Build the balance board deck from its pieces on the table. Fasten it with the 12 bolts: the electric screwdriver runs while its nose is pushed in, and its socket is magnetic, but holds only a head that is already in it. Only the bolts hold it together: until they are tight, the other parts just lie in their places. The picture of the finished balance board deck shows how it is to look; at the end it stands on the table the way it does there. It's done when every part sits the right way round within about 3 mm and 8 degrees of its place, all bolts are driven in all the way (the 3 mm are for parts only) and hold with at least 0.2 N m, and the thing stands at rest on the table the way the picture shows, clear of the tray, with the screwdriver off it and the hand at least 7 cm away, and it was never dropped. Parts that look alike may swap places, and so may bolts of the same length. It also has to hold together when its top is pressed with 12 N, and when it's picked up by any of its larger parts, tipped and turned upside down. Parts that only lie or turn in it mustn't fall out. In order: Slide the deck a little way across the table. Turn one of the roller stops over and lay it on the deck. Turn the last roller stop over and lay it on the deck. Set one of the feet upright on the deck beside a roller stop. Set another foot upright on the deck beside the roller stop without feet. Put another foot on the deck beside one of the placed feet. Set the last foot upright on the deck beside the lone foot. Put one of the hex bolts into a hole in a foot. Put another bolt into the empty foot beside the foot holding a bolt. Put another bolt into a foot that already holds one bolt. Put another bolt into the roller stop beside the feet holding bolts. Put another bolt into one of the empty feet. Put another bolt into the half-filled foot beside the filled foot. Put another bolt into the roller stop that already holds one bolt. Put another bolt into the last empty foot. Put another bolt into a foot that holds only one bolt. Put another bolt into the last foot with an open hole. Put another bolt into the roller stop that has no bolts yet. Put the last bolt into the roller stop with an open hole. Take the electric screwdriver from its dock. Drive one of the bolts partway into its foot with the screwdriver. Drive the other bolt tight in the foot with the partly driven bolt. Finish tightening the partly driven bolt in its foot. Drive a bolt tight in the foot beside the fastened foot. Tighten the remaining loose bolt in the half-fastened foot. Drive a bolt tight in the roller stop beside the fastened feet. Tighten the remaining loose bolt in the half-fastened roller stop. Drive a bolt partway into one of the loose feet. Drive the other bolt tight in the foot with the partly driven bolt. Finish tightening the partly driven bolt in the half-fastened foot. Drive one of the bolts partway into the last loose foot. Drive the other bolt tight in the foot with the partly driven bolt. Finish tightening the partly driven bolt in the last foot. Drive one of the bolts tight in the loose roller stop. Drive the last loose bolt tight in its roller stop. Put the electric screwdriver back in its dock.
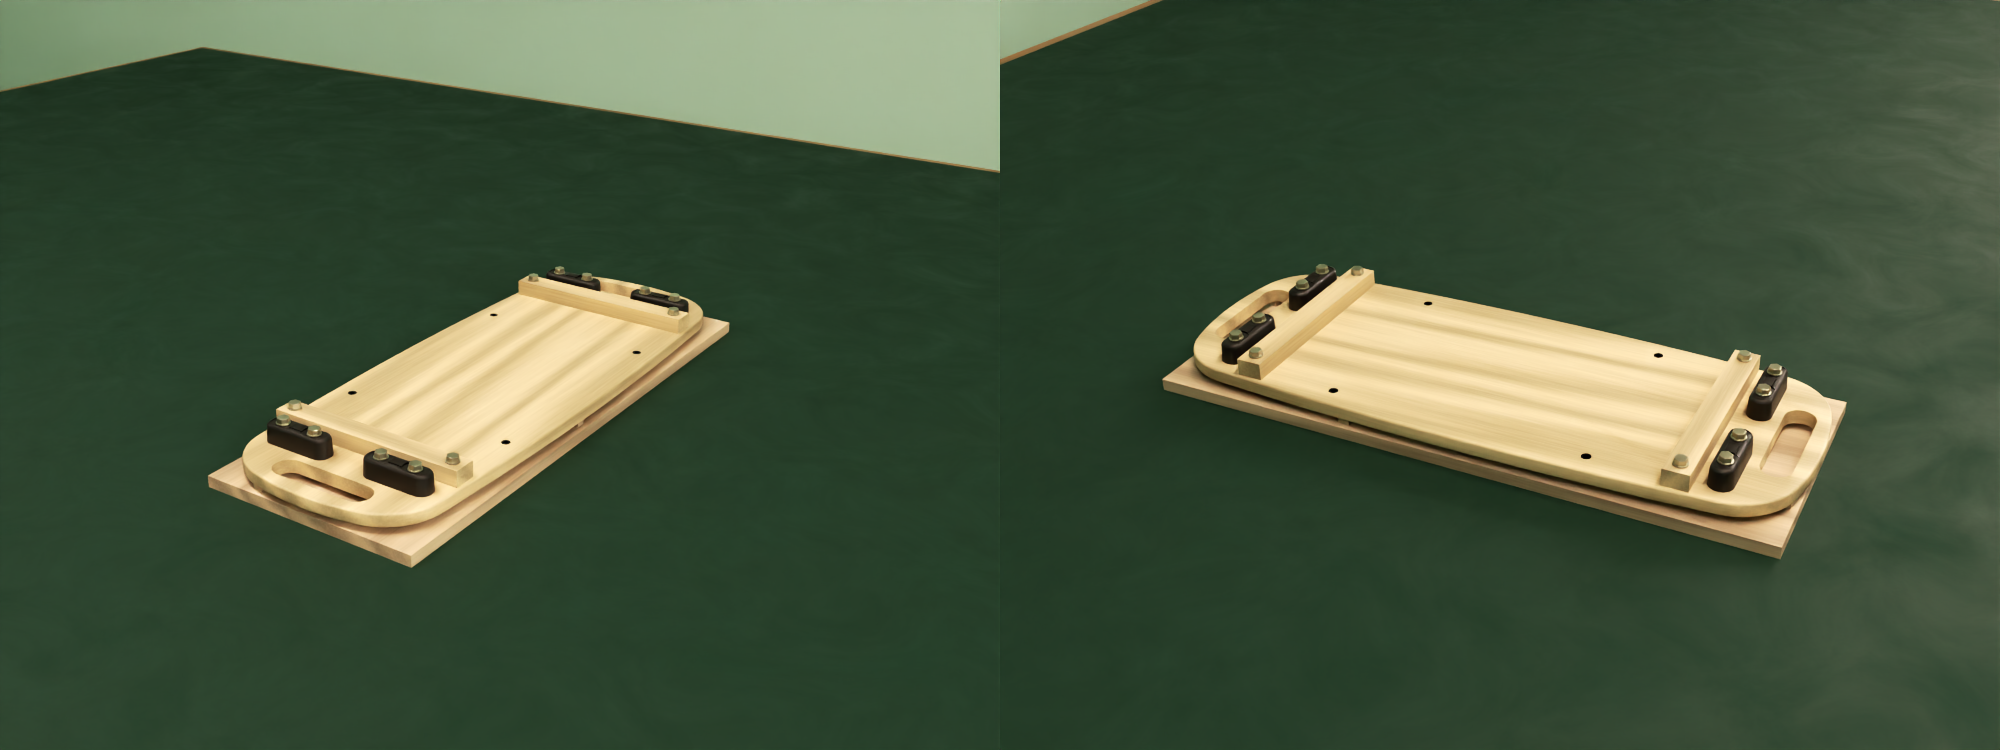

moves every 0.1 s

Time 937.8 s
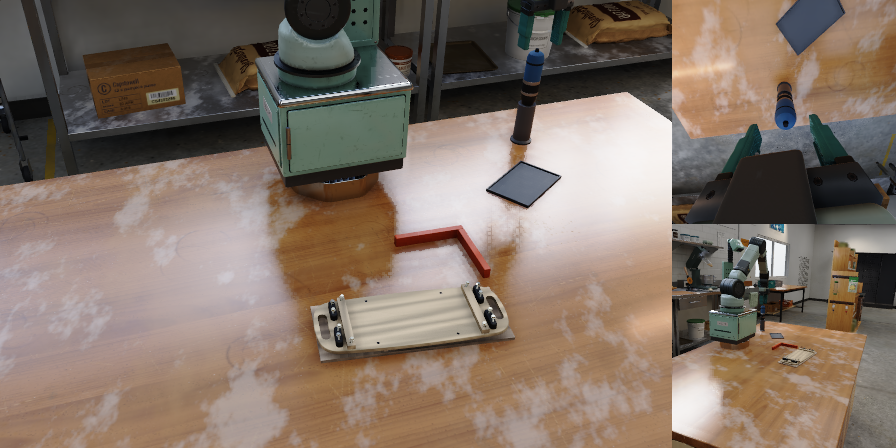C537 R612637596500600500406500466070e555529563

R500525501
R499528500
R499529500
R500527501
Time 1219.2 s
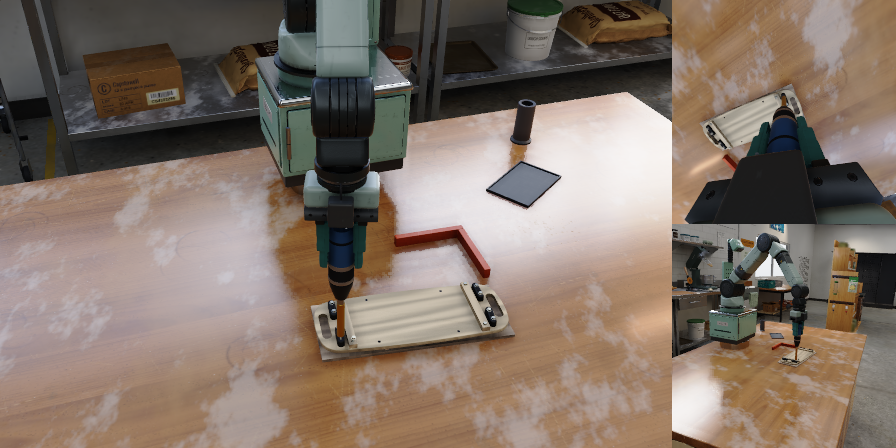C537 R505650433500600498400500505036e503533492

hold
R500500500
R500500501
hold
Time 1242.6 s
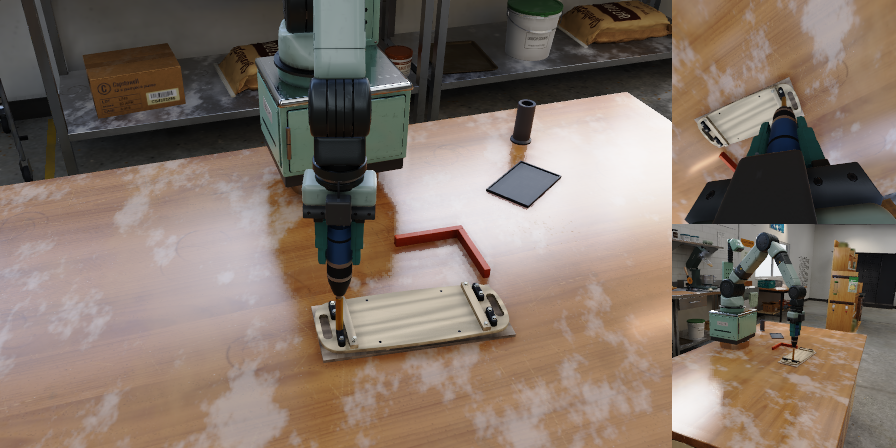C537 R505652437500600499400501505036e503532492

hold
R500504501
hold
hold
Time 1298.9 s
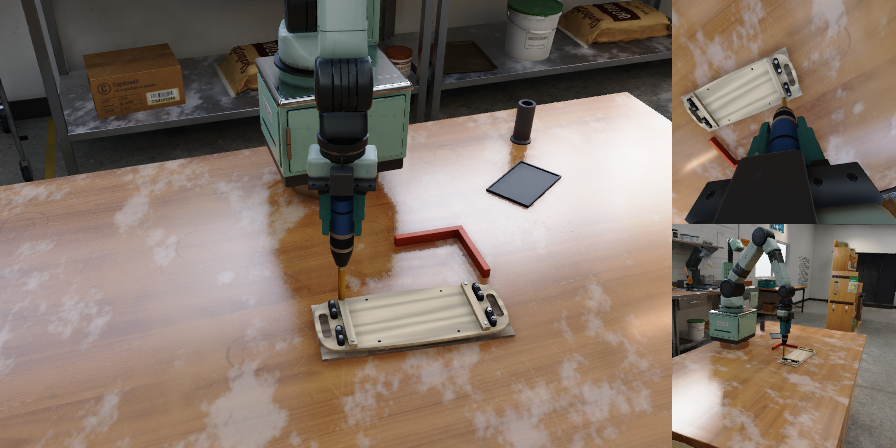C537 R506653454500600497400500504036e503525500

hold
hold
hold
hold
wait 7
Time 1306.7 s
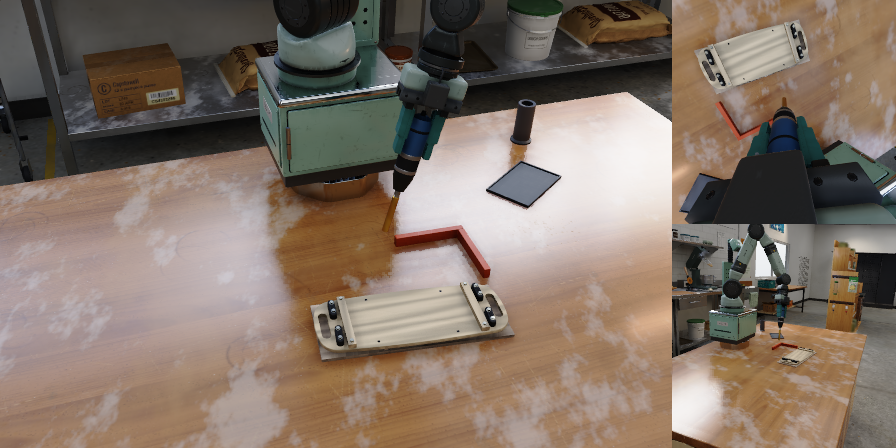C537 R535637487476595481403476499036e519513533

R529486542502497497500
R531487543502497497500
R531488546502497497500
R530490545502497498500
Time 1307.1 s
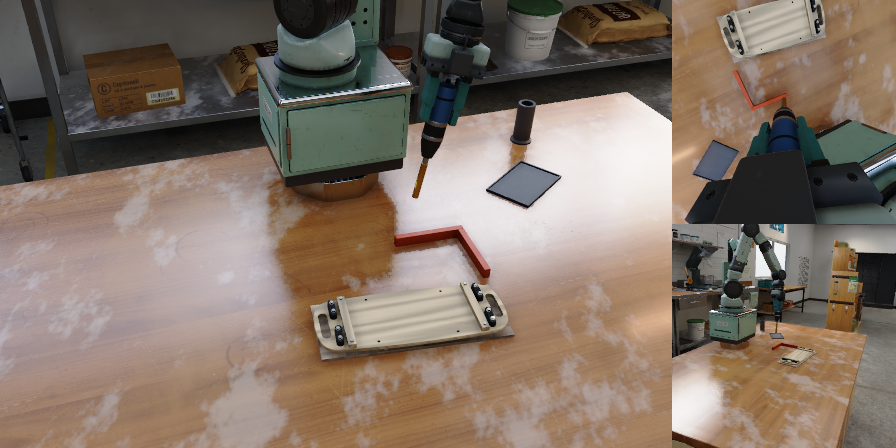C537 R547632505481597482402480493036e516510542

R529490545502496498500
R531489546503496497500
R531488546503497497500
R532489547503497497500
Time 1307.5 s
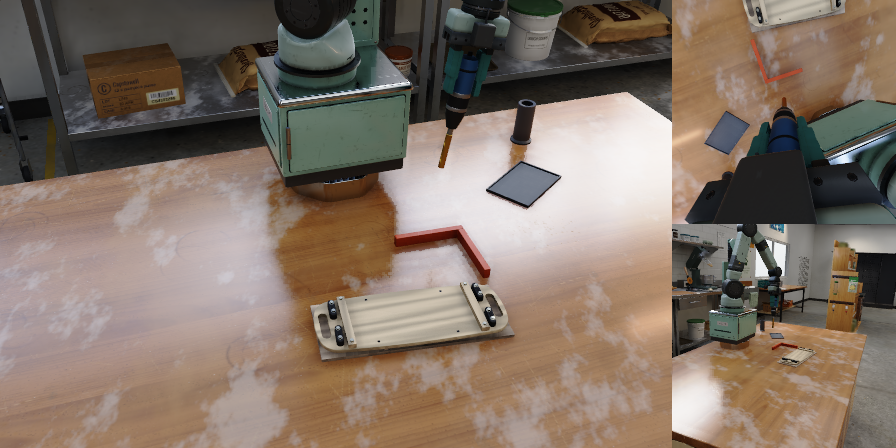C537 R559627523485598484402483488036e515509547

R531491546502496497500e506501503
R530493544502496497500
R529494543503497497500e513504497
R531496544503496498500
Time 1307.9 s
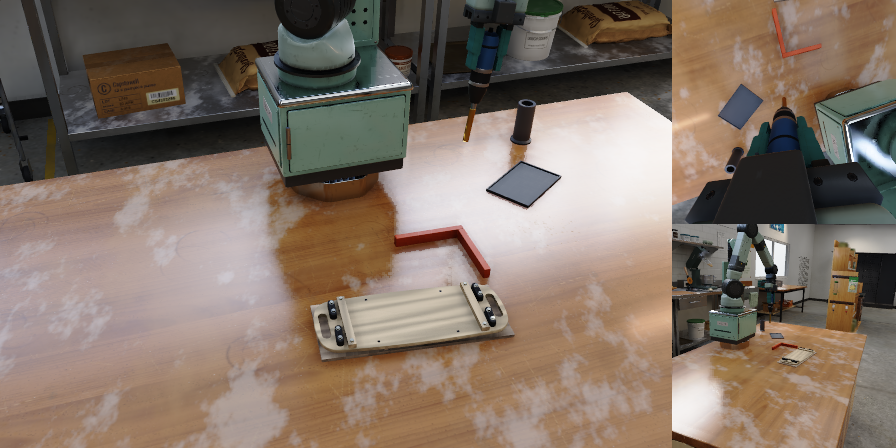C537 R572624542490599487402487482036e518510548

R531498542503496498500
R532498543503496497500
R531498543503497497500
R532498543502497497500
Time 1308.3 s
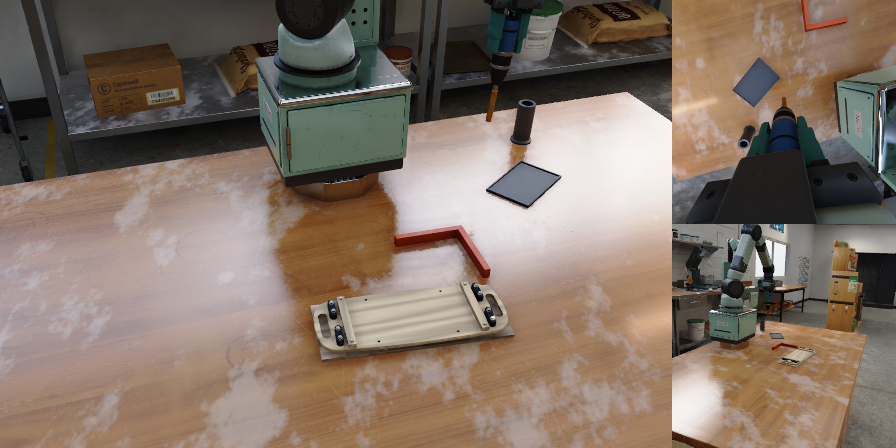C537 R584624559494599490403491477036e528513549

R532498543502496498500
R533498546503496498500
R532500546503496498500
R531502546503496497500
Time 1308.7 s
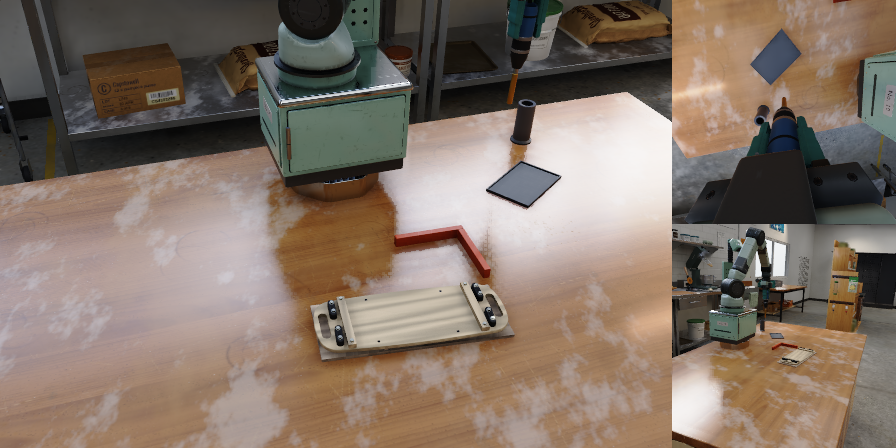C537 R598624578497600493404495471036e540518552

R528505542503497497500
R525508539503497498500
R520511529502497498500
R515512520
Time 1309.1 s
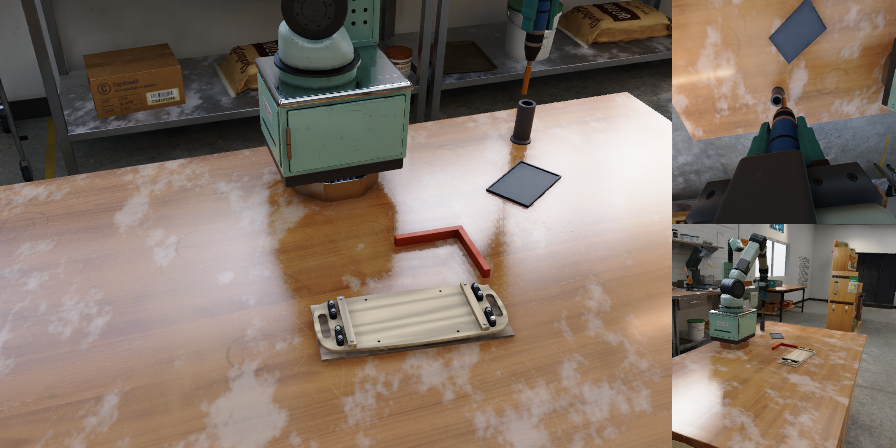C537 R607627592500600496405498467036e550525558

R510511511
R505508505
R501504501
R500502499
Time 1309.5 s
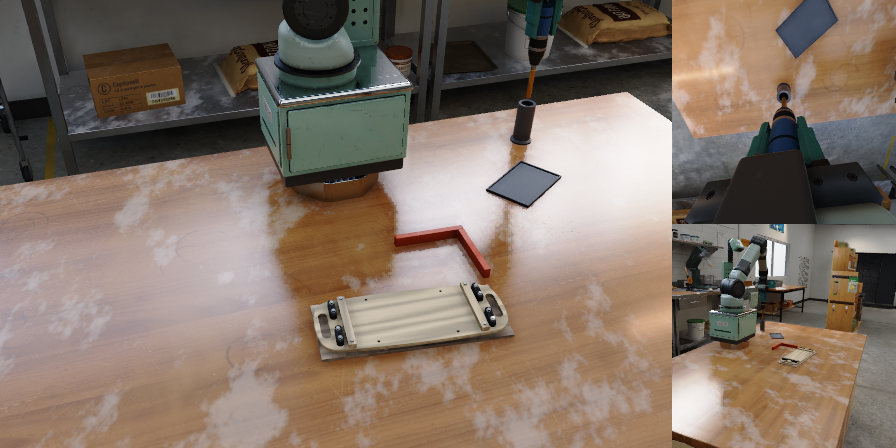C537 R611631596501600496406500467036e554528560

R500500499
hold
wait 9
R500500500
R500502500
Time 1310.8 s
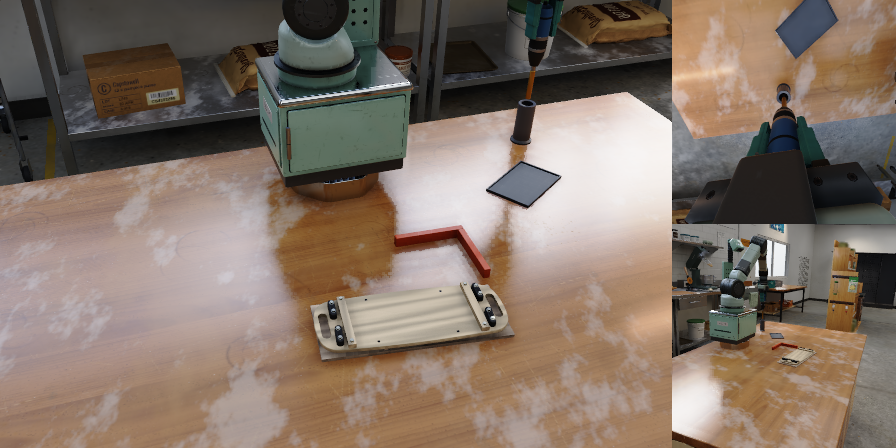C537 R611631596501600496406500467036e554528559

R500506500
R501510500
R501515499
R500519499
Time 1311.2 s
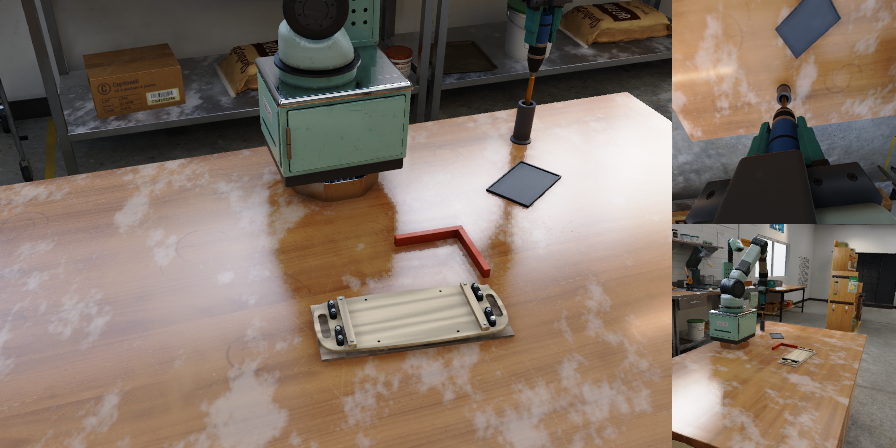C537 R611635596501600496406500467036e556530560

R500523499
R500525500
R500525500
R499522500
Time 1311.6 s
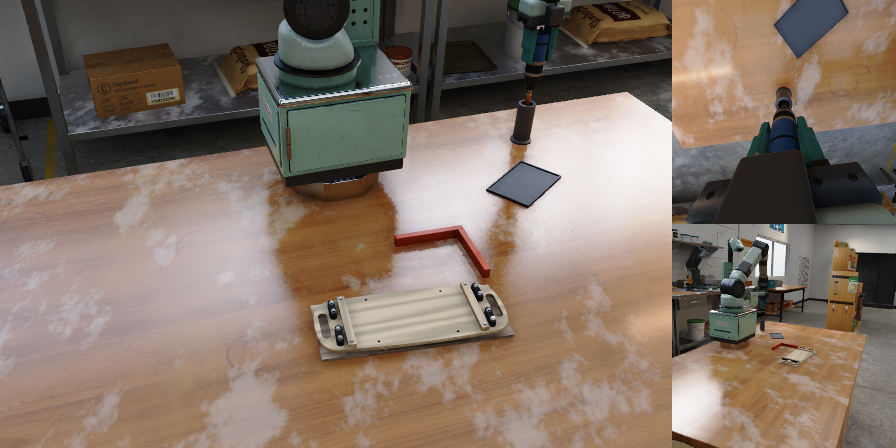C537 R611646596501600496406500467036e560534562

R498518500
R499514500
R500510500
R500508499
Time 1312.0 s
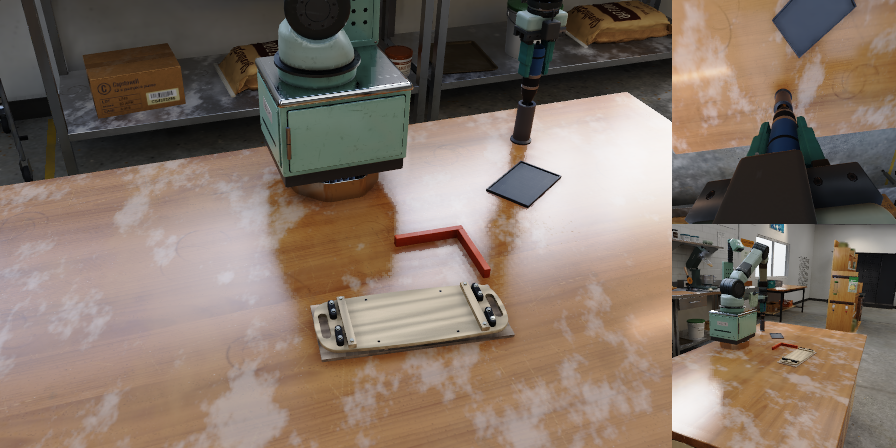C537 R611652596501600496406500467036e563538563

R501505499
R501503500
R501501500
R500500500
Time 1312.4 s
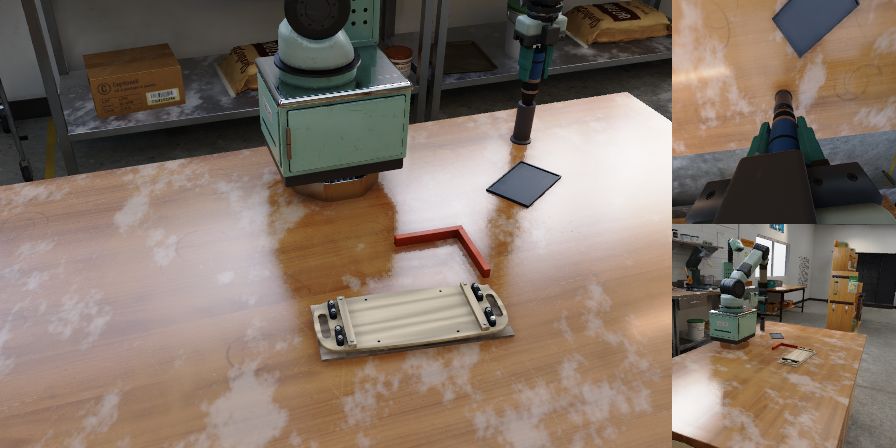C537 R611655595501600496406500467036e564539563

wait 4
R500500500
hold
R500501500
hold
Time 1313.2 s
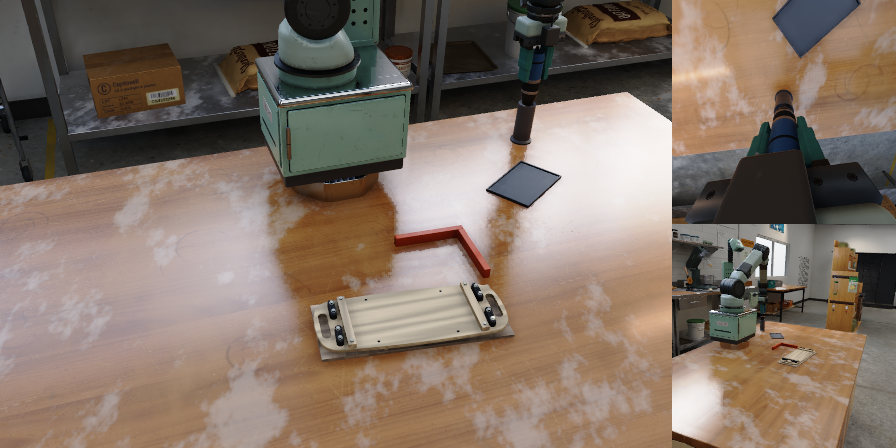C537 R611655596501600497406500467036e564539563

R500501500
hold
R499501499
hold
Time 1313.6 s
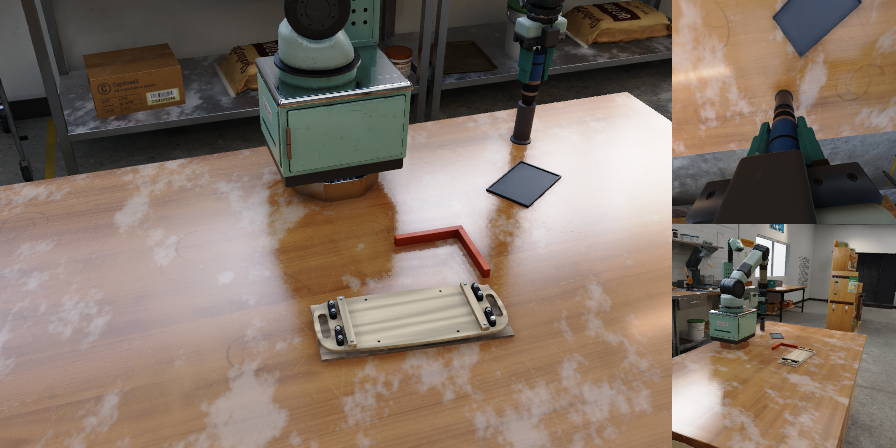C537 R611656596501600497406500467036e564539563

hold
R500500499
R500501499
hold
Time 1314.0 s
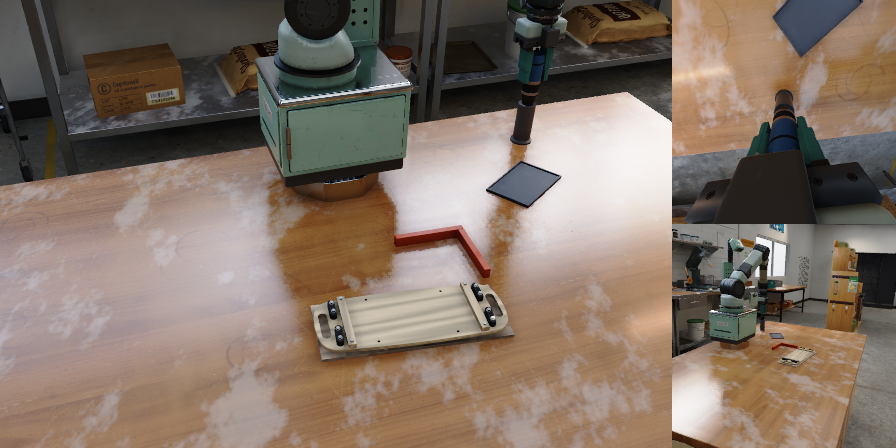C537 R611656596501600497406500467036e564539563

R499500499
hold
hold
hold
hold
hold
hold
hold
R499500499
R499501499
hold
hold
R499500499
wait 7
R499501499499500500534e496498512
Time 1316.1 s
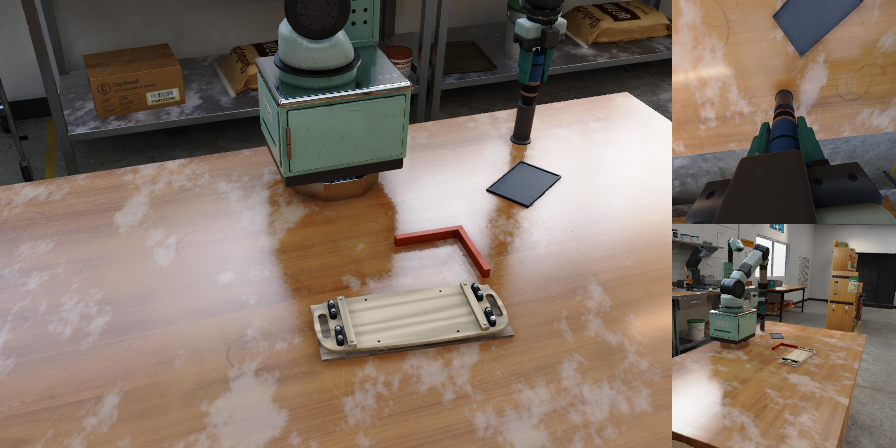C537 R611656596501600497406500467036e564539563

hold
hold
R500500499500500501500
R500500500
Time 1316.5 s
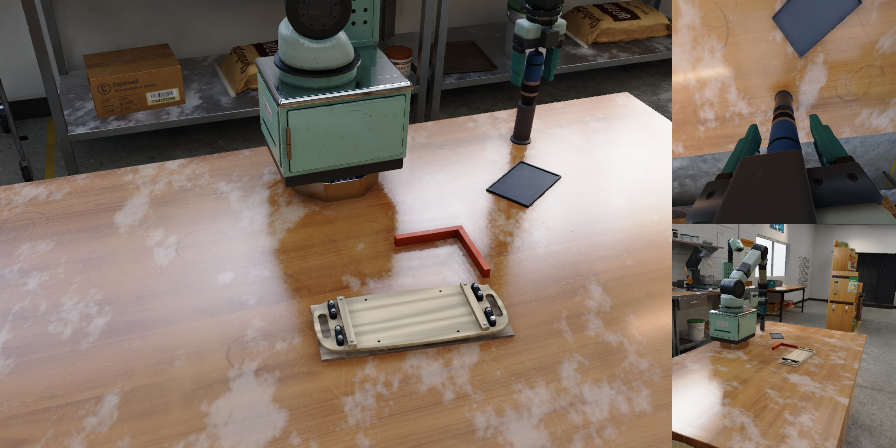C537 R611657595501600497406500467070e564539566

hold
hold
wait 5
R500499500
R500495501
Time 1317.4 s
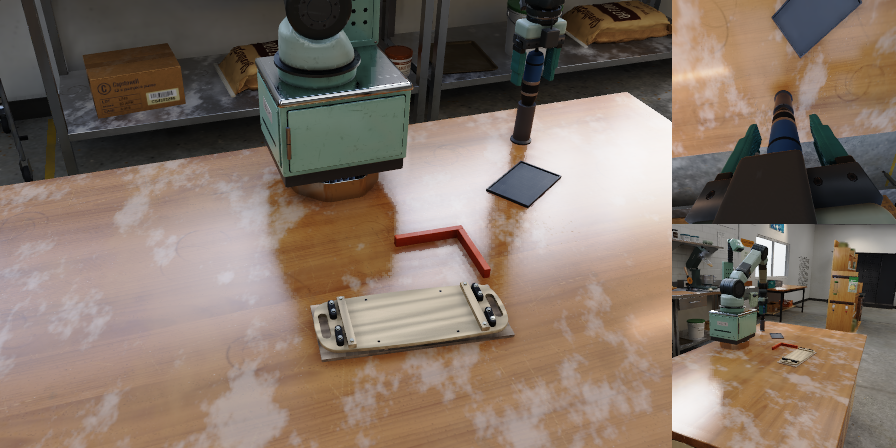C537 R611656595501600497406500467070e564539566

R501489501
R501482500
R500475499
R499470500
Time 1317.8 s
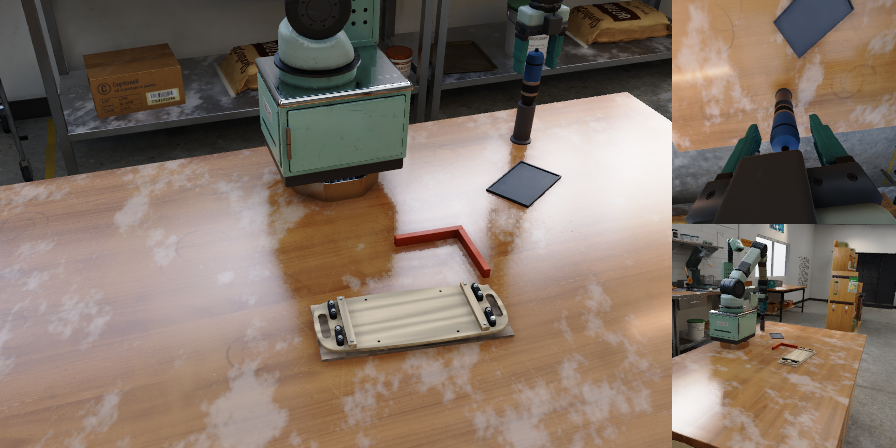C537 R611650595501600497406500466070e561535565

R499467501
R499467502
R499469502
R500473500
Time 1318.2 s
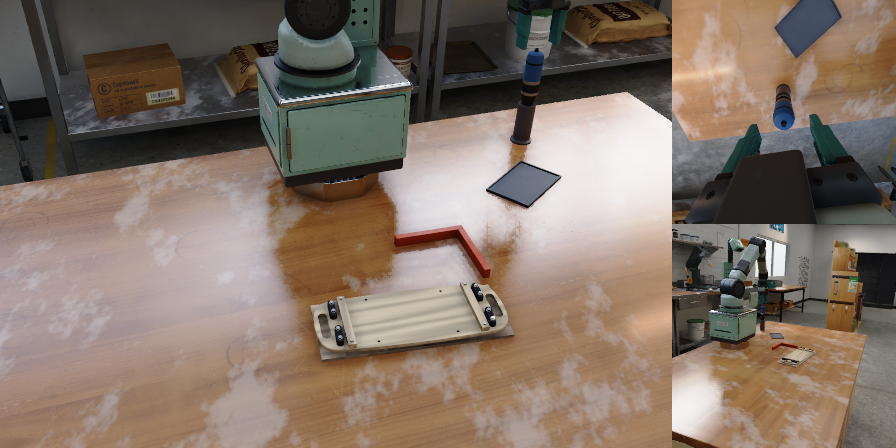C537 R611635596501600497406500466070e554529563

R501479499
R501486499
R501492499
hold
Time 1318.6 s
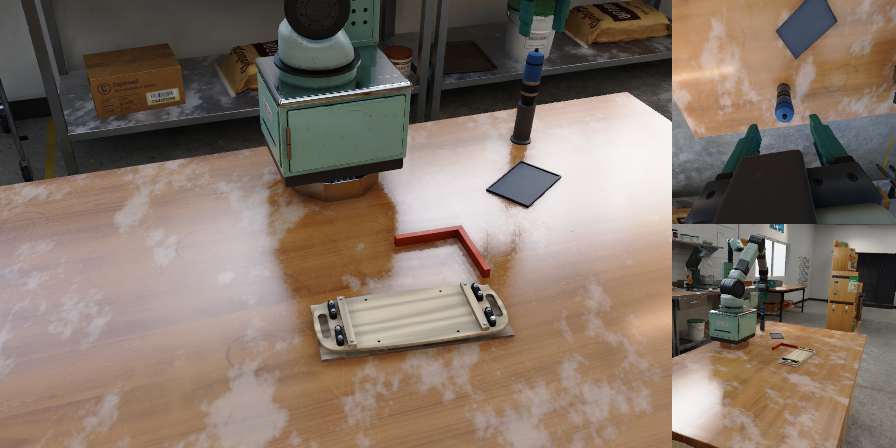C537 R611629596501600497406500466070e552527562

hold
hold
hold
hold
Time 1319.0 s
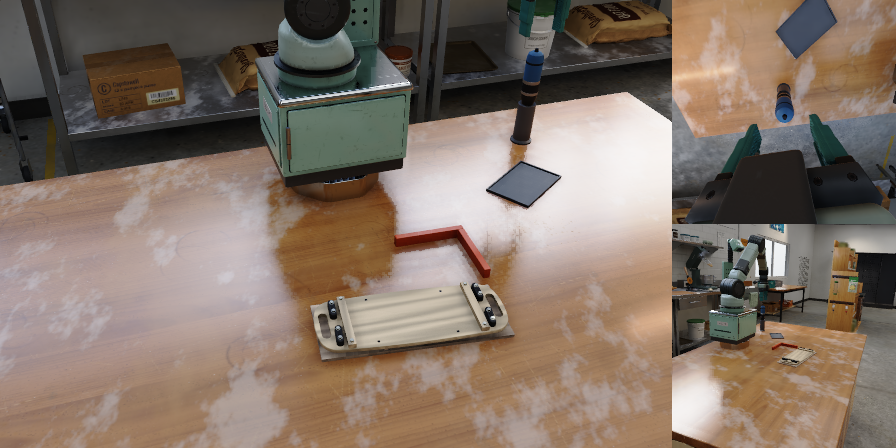C537 R611630596501600497406500467070e552527562

hold
hold
hold
hold
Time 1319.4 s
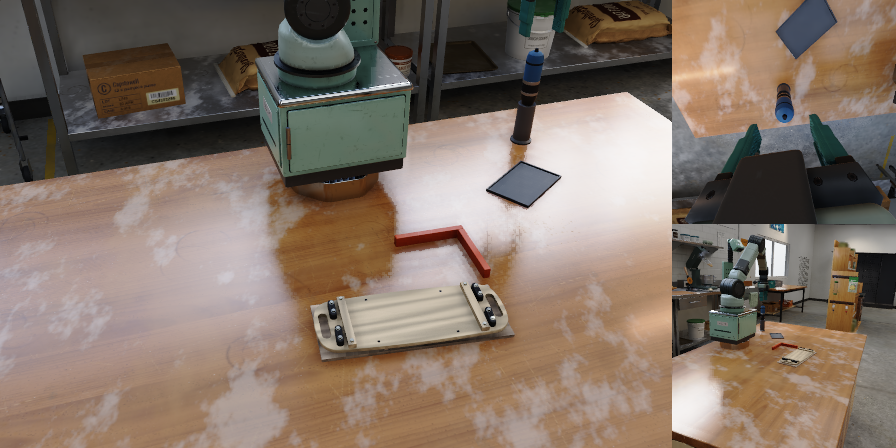C537 R611630596501600497406500467070e552527562

done
